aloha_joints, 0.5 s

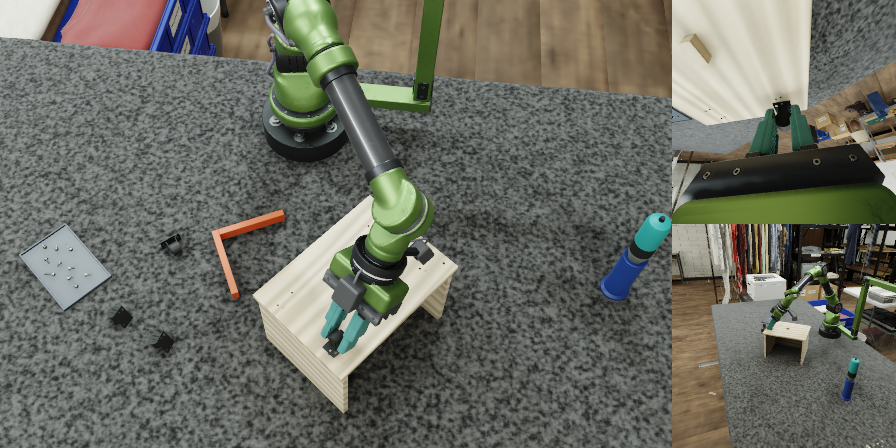R joints -8 30 24 83 -65 75 63, 511 134 201, 39 -30 -87, 60 80 0, 21. Camera 894 192 1108, -52 -8 -85, -13 99 -1
[-0.145, 0.521, 0.422, 1.449, -1.136, 1.302, 1.098, 0.23]

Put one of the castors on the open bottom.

[-0.165, 0.529, 0.405, 1.472, -1.168, 1.285, 1.149, 0.00]
